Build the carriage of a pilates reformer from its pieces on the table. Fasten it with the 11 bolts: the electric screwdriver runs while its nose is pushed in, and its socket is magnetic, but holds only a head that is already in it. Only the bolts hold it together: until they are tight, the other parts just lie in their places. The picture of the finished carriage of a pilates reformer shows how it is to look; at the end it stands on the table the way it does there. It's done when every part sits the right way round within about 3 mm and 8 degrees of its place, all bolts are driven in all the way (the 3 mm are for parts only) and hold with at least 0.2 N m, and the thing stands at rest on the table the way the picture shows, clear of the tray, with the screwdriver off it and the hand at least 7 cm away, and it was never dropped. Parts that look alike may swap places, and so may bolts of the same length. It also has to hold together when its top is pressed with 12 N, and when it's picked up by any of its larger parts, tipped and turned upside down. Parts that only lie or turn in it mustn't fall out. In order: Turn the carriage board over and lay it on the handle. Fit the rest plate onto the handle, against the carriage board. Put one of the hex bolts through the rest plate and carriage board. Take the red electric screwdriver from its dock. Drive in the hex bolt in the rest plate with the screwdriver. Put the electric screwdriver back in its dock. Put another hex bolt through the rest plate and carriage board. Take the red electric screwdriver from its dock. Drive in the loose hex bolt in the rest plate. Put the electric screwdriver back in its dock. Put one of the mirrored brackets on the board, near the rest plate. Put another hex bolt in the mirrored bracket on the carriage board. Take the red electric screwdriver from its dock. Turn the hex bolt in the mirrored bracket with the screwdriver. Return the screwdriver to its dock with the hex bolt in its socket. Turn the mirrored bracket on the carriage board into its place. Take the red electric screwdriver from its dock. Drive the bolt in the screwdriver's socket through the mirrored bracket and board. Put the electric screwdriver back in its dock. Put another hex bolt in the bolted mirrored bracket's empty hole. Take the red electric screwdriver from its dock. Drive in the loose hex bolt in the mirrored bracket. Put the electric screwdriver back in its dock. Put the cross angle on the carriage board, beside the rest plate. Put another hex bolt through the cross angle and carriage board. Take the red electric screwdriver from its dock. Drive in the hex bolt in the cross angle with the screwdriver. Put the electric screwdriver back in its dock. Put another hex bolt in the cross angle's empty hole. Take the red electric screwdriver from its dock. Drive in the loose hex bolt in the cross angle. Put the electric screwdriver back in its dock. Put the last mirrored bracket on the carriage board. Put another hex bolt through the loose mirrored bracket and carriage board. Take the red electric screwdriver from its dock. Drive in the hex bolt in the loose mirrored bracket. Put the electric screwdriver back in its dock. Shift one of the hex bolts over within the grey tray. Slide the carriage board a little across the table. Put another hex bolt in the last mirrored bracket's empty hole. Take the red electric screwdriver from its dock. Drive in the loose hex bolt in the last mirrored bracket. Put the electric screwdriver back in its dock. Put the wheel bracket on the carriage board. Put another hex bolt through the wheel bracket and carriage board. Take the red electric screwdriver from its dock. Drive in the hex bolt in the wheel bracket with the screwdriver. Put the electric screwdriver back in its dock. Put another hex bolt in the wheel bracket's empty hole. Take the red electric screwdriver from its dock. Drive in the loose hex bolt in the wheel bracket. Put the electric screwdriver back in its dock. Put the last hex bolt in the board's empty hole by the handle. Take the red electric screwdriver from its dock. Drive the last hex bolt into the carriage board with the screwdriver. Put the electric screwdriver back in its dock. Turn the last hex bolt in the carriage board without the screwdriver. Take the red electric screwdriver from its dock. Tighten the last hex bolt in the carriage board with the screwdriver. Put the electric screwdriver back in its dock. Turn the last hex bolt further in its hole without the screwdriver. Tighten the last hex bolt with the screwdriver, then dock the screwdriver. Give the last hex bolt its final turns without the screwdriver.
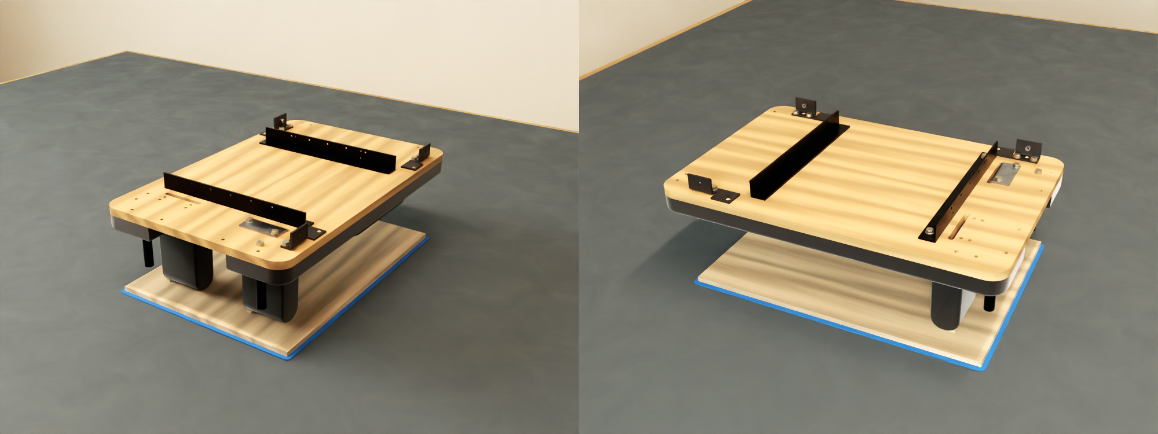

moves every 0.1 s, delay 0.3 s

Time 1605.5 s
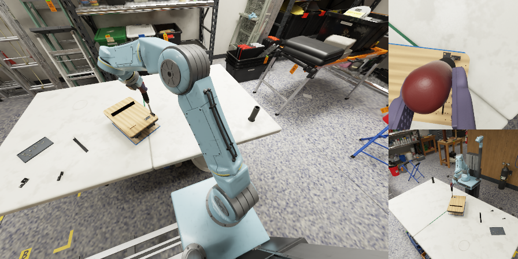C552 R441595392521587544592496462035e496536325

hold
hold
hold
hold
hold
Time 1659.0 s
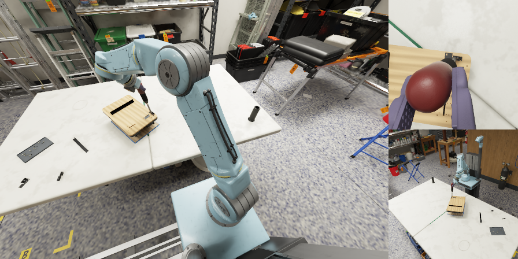C552 R439595391520583552593501462034e495535321

hold
hold
hold
hold
hold
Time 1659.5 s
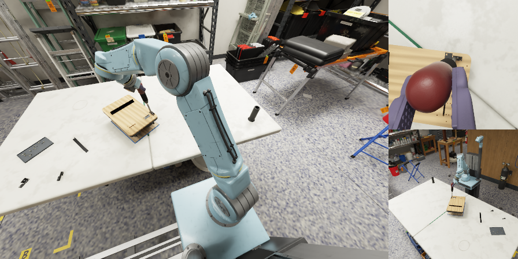C552 R439595391521583552593501462034e495535321

hold
hold
hold
hold
hold
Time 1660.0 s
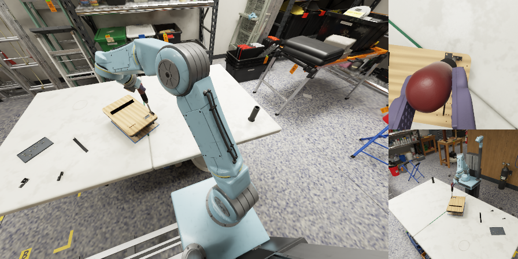C552 R439595390521583552593501462034e495535321

hold
hold
hold
hold
hold
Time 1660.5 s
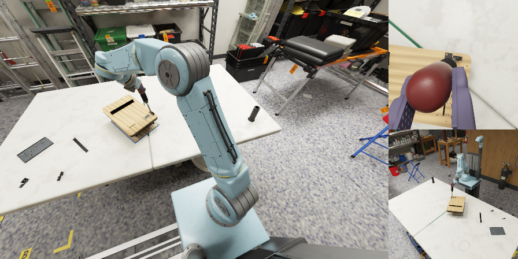C552 R439595391521583552593501462034e495535321

hold
hold
hold
hold
hold
